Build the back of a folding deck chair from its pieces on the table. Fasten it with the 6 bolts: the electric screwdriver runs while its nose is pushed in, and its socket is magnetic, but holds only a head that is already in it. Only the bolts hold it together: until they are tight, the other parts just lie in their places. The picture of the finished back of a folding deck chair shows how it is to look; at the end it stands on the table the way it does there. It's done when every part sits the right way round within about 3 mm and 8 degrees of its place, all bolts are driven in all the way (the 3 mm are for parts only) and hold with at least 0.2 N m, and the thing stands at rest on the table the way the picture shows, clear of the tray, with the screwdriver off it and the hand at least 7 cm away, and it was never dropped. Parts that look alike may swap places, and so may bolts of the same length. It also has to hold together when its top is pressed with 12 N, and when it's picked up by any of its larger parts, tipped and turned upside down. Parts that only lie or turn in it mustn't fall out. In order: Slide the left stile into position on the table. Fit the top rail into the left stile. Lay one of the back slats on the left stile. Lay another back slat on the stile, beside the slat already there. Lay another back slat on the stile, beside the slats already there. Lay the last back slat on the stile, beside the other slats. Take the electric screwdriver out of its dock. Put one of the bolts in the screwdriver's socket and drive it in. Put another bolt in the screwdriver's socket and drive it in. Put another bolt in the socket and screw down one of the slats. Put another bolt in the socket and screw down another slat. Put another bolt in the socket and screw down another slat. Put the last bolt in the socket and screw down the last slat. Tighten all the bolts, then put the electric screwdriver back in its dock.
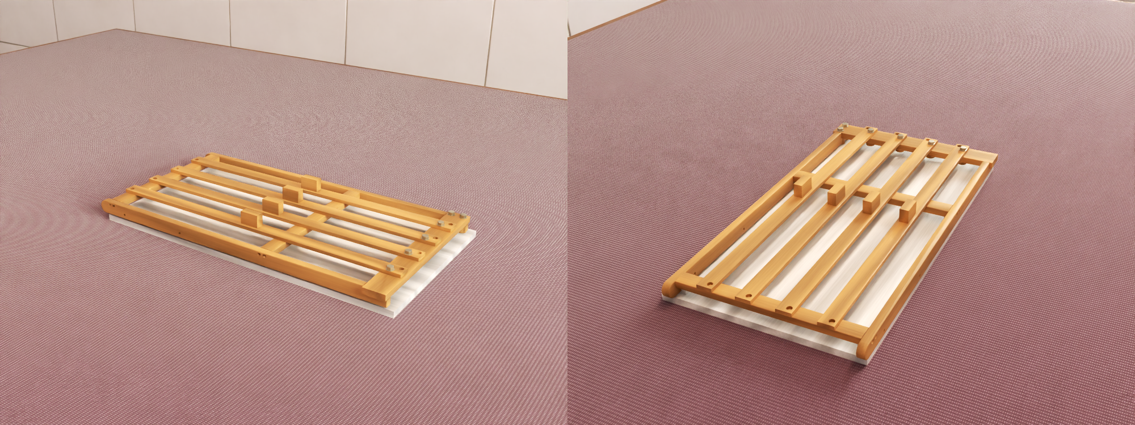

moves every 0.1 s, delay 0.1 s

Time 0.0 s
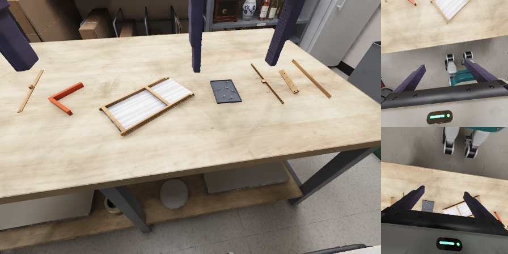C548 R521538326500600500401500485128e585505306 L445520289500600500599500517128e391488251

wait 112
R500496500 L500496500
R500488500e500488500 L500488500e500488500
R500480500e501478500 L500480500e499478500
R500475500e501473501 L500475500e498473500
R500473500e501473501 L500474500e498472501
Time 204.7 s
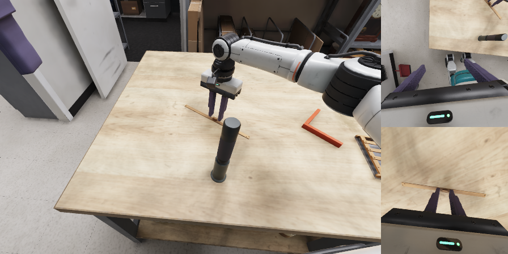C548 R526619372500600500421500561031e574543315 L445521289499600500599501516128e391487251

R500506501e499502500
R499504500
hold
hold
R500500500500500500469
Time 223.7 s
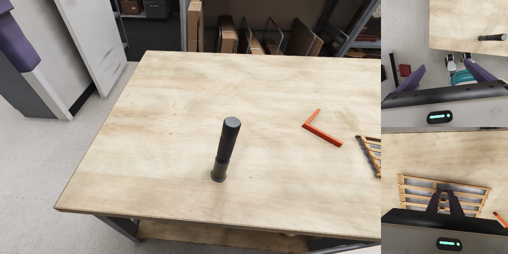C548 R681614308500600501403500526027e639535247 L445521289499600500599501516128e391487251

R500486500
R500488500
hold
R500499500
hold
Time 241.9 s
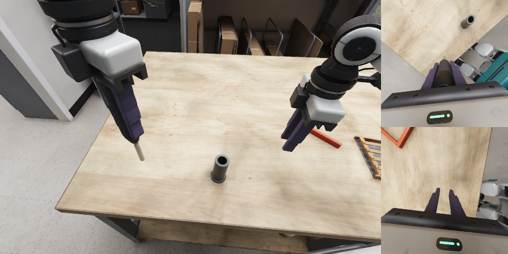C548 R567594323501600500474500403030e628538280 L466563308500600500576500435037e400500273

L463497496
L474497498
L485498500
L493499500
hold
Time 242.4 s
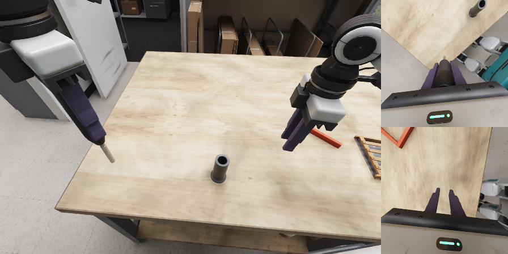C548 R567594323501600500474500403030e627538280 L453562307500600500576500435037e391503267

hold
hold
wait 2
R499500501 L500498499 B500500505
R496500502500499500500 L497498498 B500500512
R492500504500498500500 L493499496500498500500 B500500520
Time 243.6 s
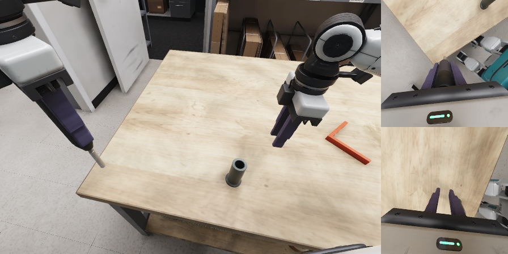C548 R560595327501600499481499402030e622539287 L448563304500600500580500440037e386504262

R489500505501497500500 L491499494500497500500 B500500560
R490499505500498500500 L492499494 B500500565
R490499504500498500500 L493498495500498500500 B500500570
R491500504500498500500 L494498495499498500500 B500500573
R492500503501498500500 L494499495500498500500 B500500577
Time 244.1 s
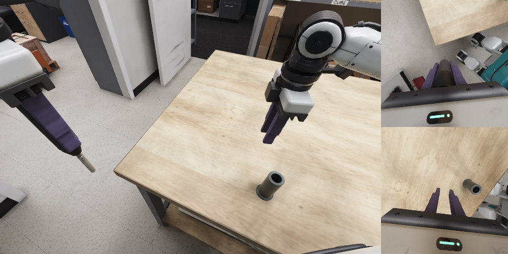C548 R554595330501600499485499401030e618540292 L443563301500600500583500444037e383505258

R494500503501498500500 L495499496500498501500 B500500579
R494500502500498500500 L496498497 B500500581
R496500501 L497498498500499500500 B500500582
R497500501 L498499498 B500500582
L499499498500499500500 B500500582
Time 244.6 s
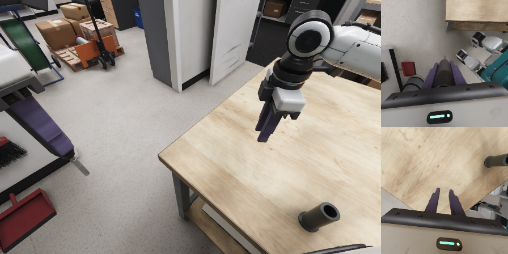C548 R552595331501600499488499401030e616540294 L441563299500600500584500446037e381506256

B500500581
R502500499 L501498501 B500500579
R503499498 L502498502500501500500 B500500576
R504499498501501500500 L504499502500502500500 B500500572
R506500498 L505499503 B500500568
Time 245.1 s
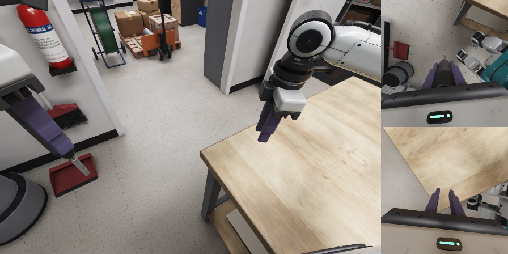C548 R553594331501600500487500401030e617540294 L442563300500600500584500445037e381506257

R507500497500502501500 L505498503500501500500 B500500563
R508500496 L505498504500502500500 B500500558
R509500496500502500500 L507499504500503500500 B500500553
R510500496500503500500 L508499505 B500500546
R510500495500503500500 L508498505500502500500 B500500539
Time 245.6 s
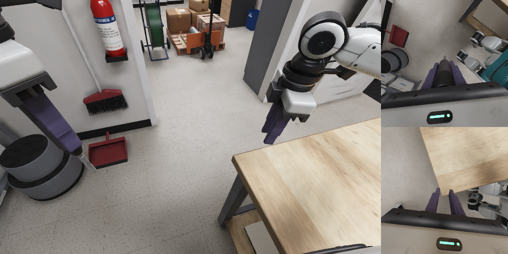C548 R557594329500600500483500401030e620540290 L445563302500600500582500443037e384505260

R511500494500503500500 L509498506500503500500 B500500532
R512500494500503500500 L509498506500503500500 B500500525
R513500494500503500500 L510499506500503500500e509495507 B500500517
R513500493500503500500 L511499506501504500500 B500500510
R513500493500503500500 L511498506501504500500 B499500503
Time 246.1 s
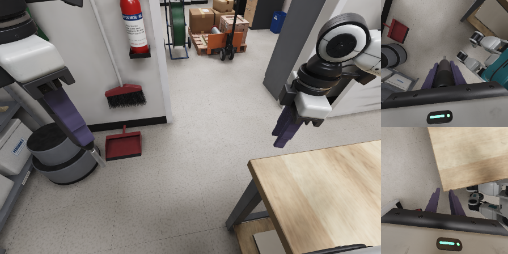C548 R563594326500600500478500402030e624539285 L450563305500600499579500438037e387504264

R512500494500503500500 L509498506500503500500 B496500500
R508500495500503500500 L507499504500502500500 B491500499
R504500496 L504499501 B486500500
R502499498 L502498500 B482500500
B477500500
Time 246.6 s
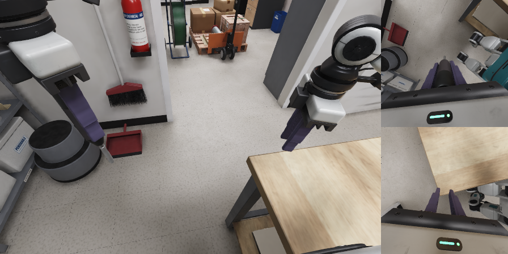C548 R567594323500600500474500403030e628539280 L454562307500600500576500435037e391503267

B472500500
R500500499 B467500501
B463500500
B460500500
B456500500
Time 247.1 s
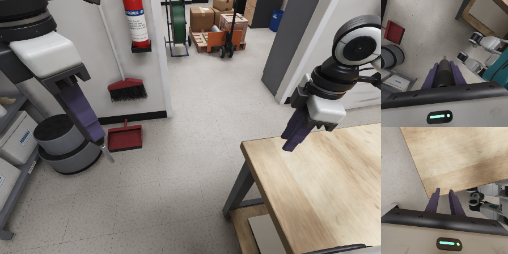C548 R567594323501600500474500403030e628539280 L454562307500600500576500435037e391503267

B452500500
B448500500
L500498499 B444500500
B441500500
B439500500
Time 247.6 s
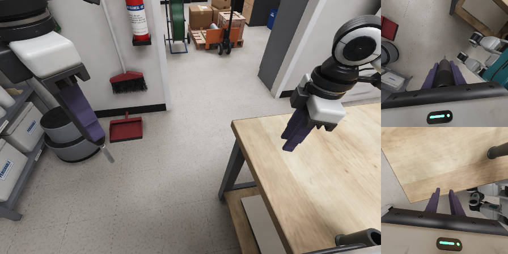C548 R567594323501600500474500403030e627539280 L454562307500600500576500435037e391503267

B436500500
B434500500
B432500500
B430500500
B428500500
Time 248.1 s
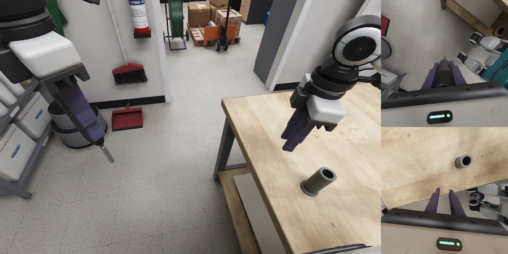C548 R567594323501600500474500403030e628539279 L454562307500600500576500435037e391503267

B427500500
B426500500
B426500500
B426500500
B426500500
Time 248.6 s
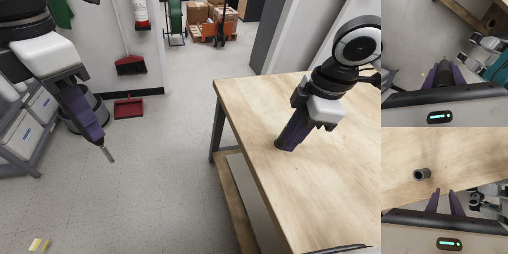C548 R567594323501600500474500403030e627539280 L454562307500600500576500435037e391503267

B426500500
B427500500
B428500500
B430500500
B432500500
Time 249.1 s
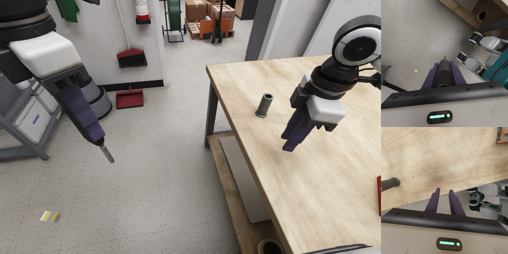C548 R567594323501600500474500403030e628539280 L454562307500600500576500435037e391503267

B434500500
B435500500
B438500500
B441500500
B444500500
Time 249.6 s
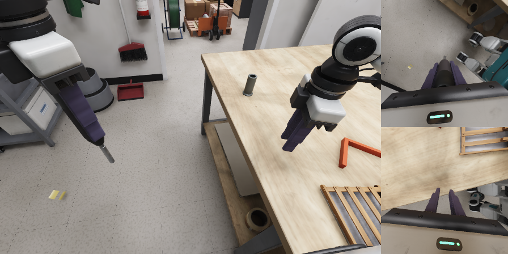C548 R567594323500600500474500403030e627539280 L454562307500600500576500435037e391503267

B447500500
B451500500
B455500500
B459500500
B463500500
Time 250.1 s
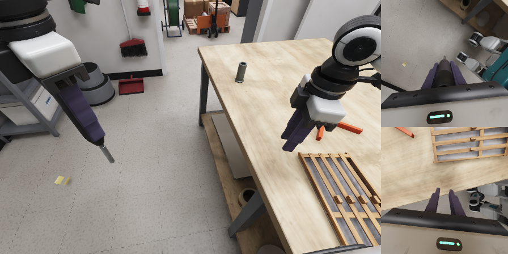C548 R567594323501600500474500403030e627539280 L454562307500600500576500435037e391503267

B467500500
B471500500
B476500500
B481500500
B486500500
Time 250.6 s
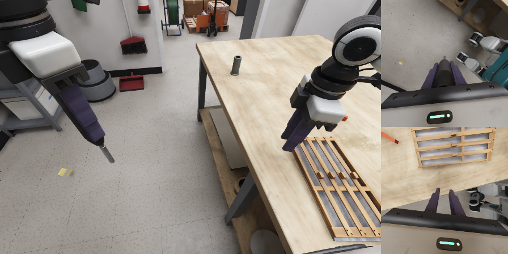C548 R567594323500600500474500403030e627539280 L453562307500600500576500435037e391503267

B490500500
hold
B499500498
R503500499 L502499502499501500500 B500500492
R507500496500502500500 L506499503500502500500 B500500485
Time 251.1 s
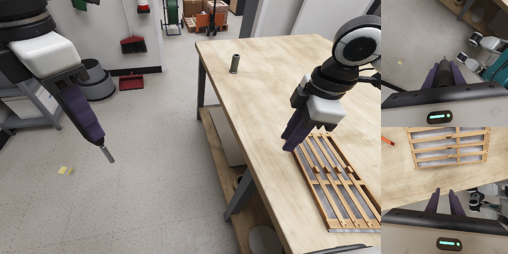C548 R568594323501600500474500403030e628539279 L454562307500600500576500435037e391503267

R510500494500503500500 L510498504500503501500 B500500477
R511500493500503500500 L511498505500503501500 B500500469
R513500492500503500500 L511499505500503500500 B500500461
R513500491500503500500 L511499505501503499500 B500500455
R512500492500503500500 L510499505501503500500 B499500449
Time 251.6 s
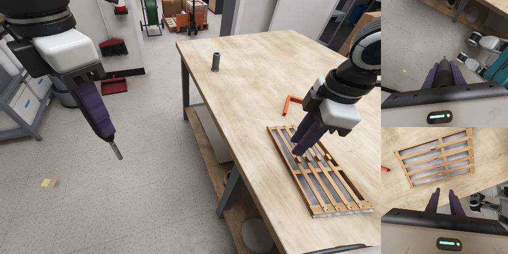C548 R574594319501600500469500405030e632538272 L459562310500600500572500430037e396503272

R510500493500503500500 L510499504500503500500 B499500443
R510500493500503500500 L510498504500503500500 B500500437
R509500493500503500500 L509498504500503500500 B500500432
R508500493500503500500 L508499503500503500500e507497503 B500500428
R507500494 L507499502 B500500425
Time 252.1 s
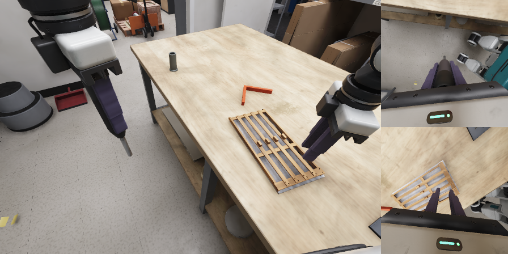C548 R579594315501600500463500407030e635537265 L464562312500600499568500426037e400502275

R506499495500501500500 L506498502501501500500 B500500422
R505500496499502500500 L505498502501502500500 B500500420
R504500496 L504499501 B500500418
R504500497500501500500 L503499501 B500500418
B500500418
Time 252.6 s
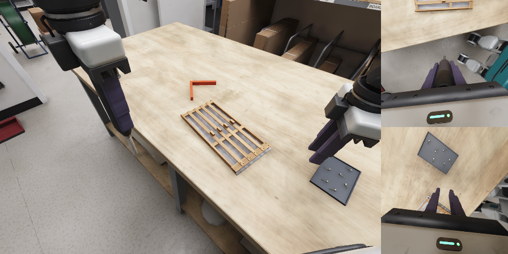C548 R582594313500600500461500408030e636536261 L467562313499600500566501425037e402501276

B500500419
B500500420
R498500501 L499499499 B500500422
R497500502500499500500 L497499498 B500500426
R496500503 L496498498500499500500 B500500430
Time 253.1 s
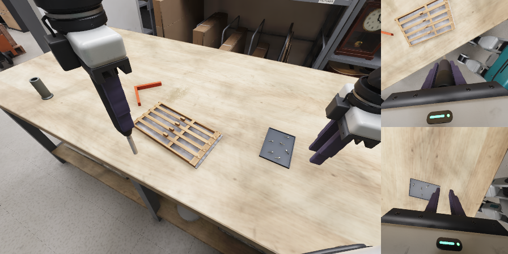C548 R581594314500600500461500408030e635536262 L466562313499600500566501425037e402501276

R495500504500498500500 L495498498500498500500 B500500434
R494500505 L494499498500498500500 B500500439
R493500505500498500500 L493499497500498500500 B500500444
R492499506500498499500 L492499496500498499500 B500500450
R491499507500497500500 L491498496500497500500 B500500457
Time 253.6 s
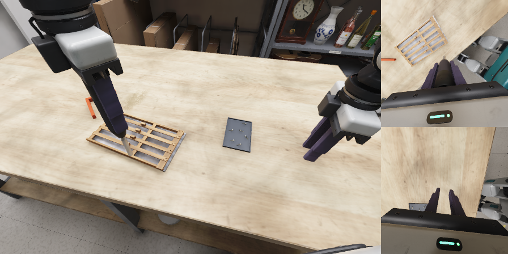C548 R578594316500600500464500407030e634537267 L463562312500600500569500427037e399502274

R490500507500497500500 L490498496500497500500 B500500465
R489500507500497500500 L490499495500497500500 B500500472
R488500507500497500500e493499514 L489499495500497500500 B500500479
R488500508500497500500 L489499495500497500500 B500500486
R488501508500496500500 L489499494499497500500
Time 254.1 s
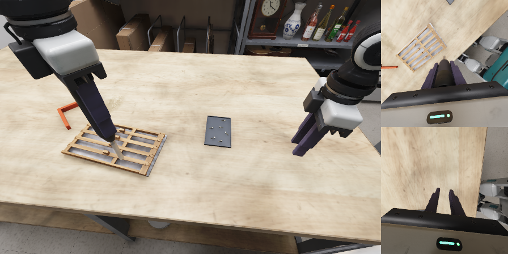C548 R572595321500600500470500405030e630539275 L457563309500600500573500432037e394503270

R488500507500496500500 L490499494499497500500
R490499506 L491498495500497500500
R494499503500499500500 L495498497
R498500501 L498498499
hold
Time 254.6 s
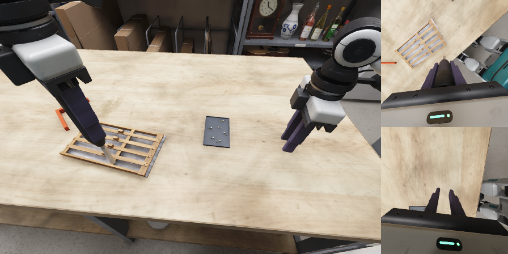C548 R568595323500600500474500403030e628540279 L454563307500600500576500434037e391504268

R500500501
hold
R500500500
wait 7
R499500501500500500504
R495501504
R490503508500501500514
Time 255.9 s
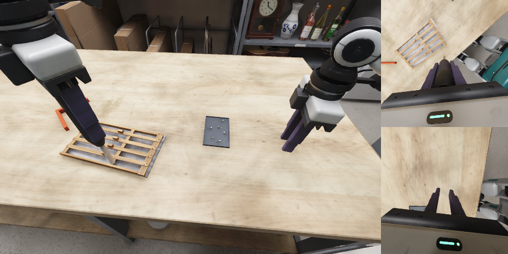C548 R567595324500600500474500403030e627540281 L454563307500600500576500434037e391504268

R481506515
R474507522500502500512
R469509526500502500500
R467510528501502500513
R466510528501502500500
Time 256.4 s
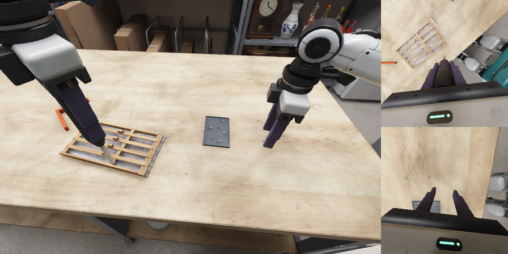C548 R554599335500600499471499404066e614543295 L454563307500600500576500434037e391504268

R466509528501502500511
R465510528501502500500
R465510528501502500512
R466509529501502500500e463500520
R466509528501502500508
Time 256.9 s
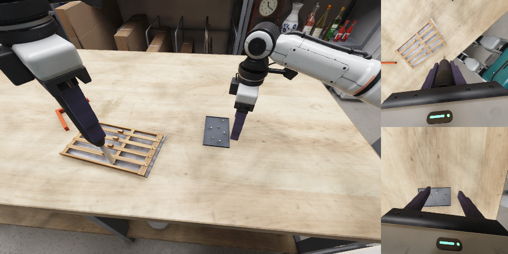C548 R535605350501600499467499405092e594546309 L454563307500600500576500434037e391504268

R468511526502502500500
R473513523
R482514516
R490512510501500501500
R496506504
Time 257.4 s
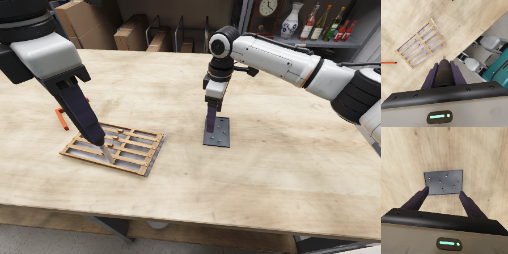C548 R522611361501600499465500406100e579547314 L454563307500600500576500434037e391504267

hold
R500500500
hold
hold
hold
hold
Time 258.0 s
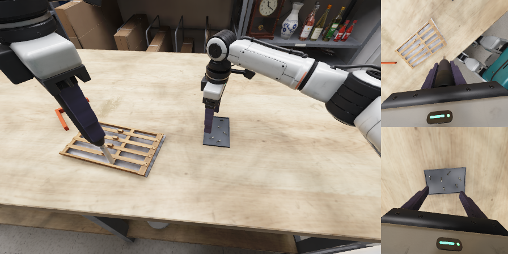C548 R521612362501600500465500406100e579548314 L454563307500600500576500434037e391504268

hold
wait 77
R500500500500501500497
R501500500500506500507 L503496502500502500500
R502500500500513500490 L507494505500504500500
R504501500500526499500 L515489510500507500500
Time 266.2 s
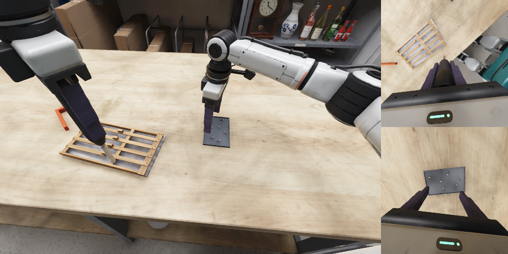C548 R522612362501600500456500410097e579548314 L455562308500600500574500432037e392503269

R506503500500538499477 L521485515500510500500
R508503501501545499500e503501499 L524485518501511500500
R508503501501548499466 L525489519501509500500
R508502501501549499500 L526494519501506500500
R508503500501549499488 L526498519
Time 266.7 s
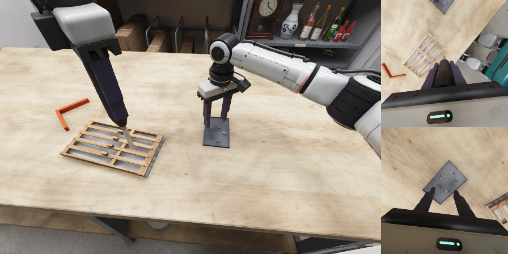C548 R525614362502600500407502463061e580550313 L466557317499600500562500422037e403501276

R508503500501549499500 L526500519
R507503500501549499488e502502499 L526501519e528498512
R507503500501549499500 L526502519
R508503501502549499488 L526501519
R508503501502550499500 L523501517
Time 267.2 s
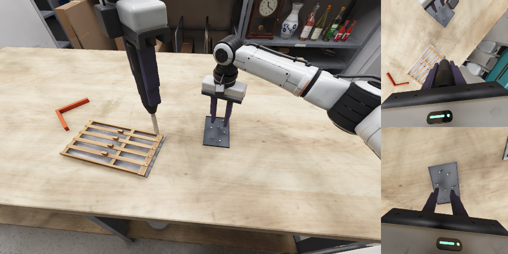C548 R530616363504600500420504560025e582553312 L482558328499600500561500421037e422501286

R508503500503550498488 L519501514
R507503500503549498500e503503499 L514500510
R507503500503548499496 L509499506e511499502
R506501501502539499500
R505501500501528499500
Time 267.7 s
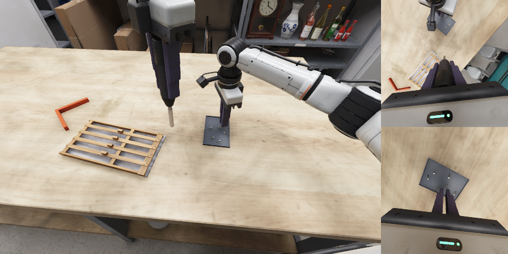C548 R534617363507600500496501600008e583555311 L489558333499600500561501421037e430502288

R502501499501515500500
R501500500501505500500
R500500500
hold
hold
hold
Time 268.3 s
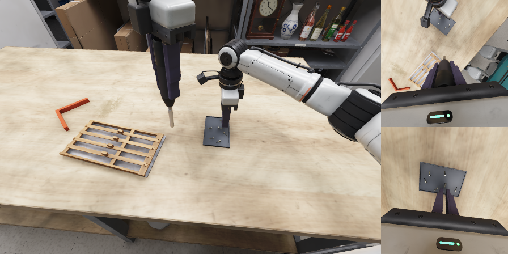C548 R534617363507600500509500600008e583556311 L489558333500600500561500421037e430502288

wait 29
R500501500
R499502500
R498505499
R497508499
R497509500
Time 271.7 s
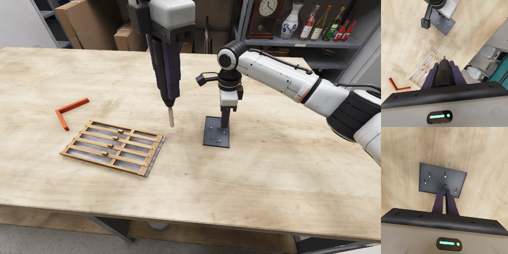C548 R533620362507600500509500600008e582557311 L489558333500600500561500421037e430502288

R498508501
R499507500
R500506500
R500504500
R500503500
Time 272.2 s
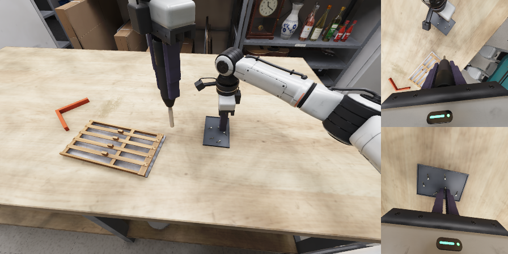C548 R533623363507600500509500600008e581558311 L489558333500600500561501421037e430502288

hold
R500503500500500500497
hold
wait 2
R501503500500500500497
hold
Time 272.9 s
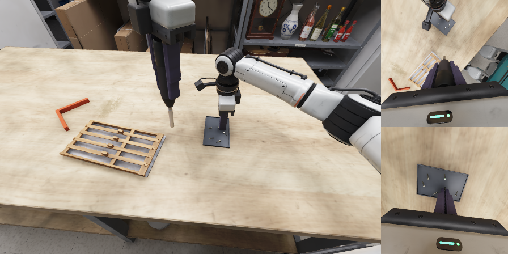C548 R533623363506600500509500600001e582558311 L489558333500600500561501421037e430502288

hold
hold
R501503500500500500504
hold
hold
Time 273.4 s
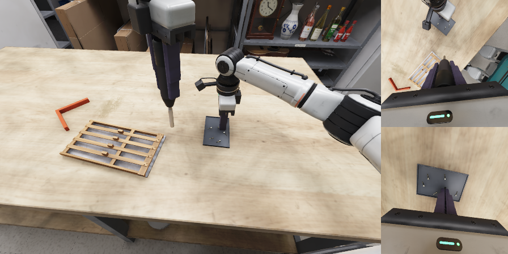C548 R533623363506600500509500600002e582558311 L489558333500600500561501421037e430502288

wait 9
R501503499500501499509
R500499499
R500495499
R500486500500498500500
R499478500500496500509
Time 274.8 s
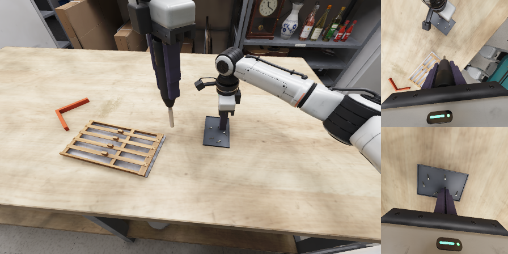C548 R533621362507600500509499600002e582557311 L489558333500600500561500421037e430502288

R497479498503486499500
R495485495506474498509
R494491493508463497500
R491496493509456497500e519496495
R489498492510452497500
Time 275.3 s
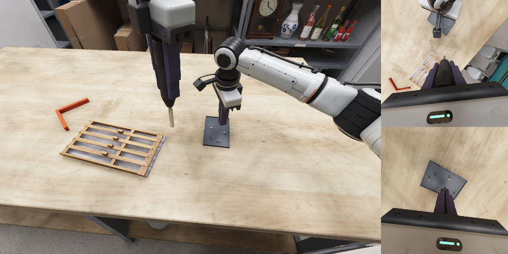C548 R530613360507599513464490593003e588554310 L489558333500600500561500421037e430502288

R489498491510451497500
R488498490510452497500
R487498490510452497500e523495489
R487497490511452495500 L500499500
R487497490513453493500
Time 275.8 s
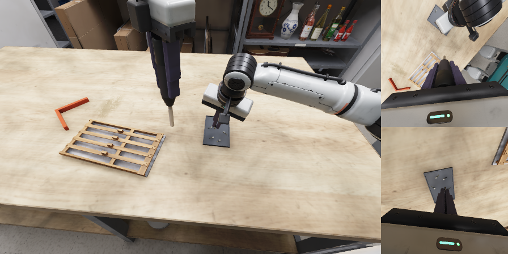C548 R524612356491594533405482524003e600552304 L489558333500600500561500421037e430502288

R488498489515455489500
R489497490517456486500
R490496491519458483500e507492497
R490496491522460482500
R490496491523461481500
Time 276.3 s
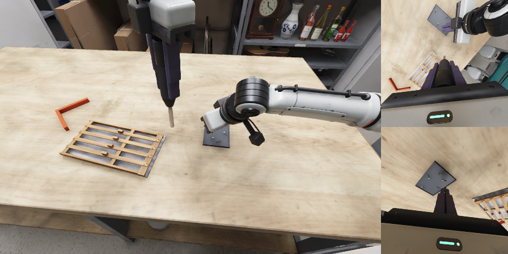C548 R517610351480584549419514443003e605550301 L489559333500600500561500421037e430502288

R489496491524461481500 L500499500
R488495491524461481500e507494496
R487496489524461480500
R487496489525463478500
R489496489526466477500
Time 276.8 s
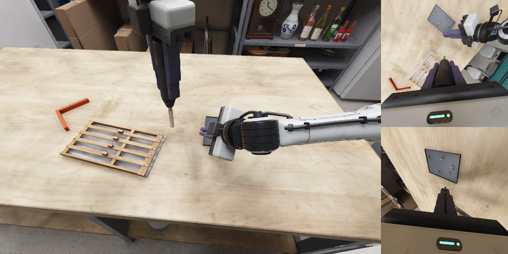C548 R511608346467570564480561423003e608548300 L489559333500600500561500421037e430502288

R490496489527469475500e495495505
R490496489529472473500 Le501500499
R490496490531475471500
R490494490533478470500
R489495489533479470500
